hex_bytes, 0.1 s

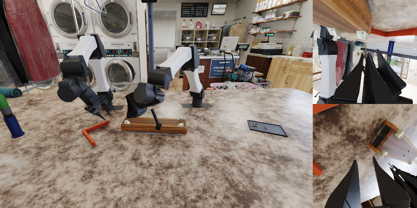R -239 315 574, 55 83 4, 62 -44 65, 28. L -126 312 560, -81 45 38, -43 -3 -90, 6. Camera 1167, 0 41 91, 100 1 0

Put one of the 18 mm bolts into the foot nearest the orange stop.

800800800800800800A0C7F97F88288197DD80CF52
